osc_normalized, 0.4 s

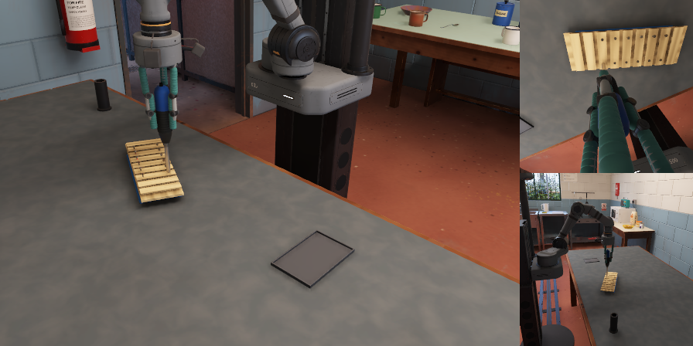R 507 34 170, 1 1 -100, 26 -97 0, 34. Base. Camera 1081 915 612, -62 -61 -49, -71 71 1

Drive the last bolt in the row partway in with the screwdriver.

[0.000, 0.000, 0.000, 0.000, 0.000, 0.000, 0.68, 0.000, 0.000, 0.000]
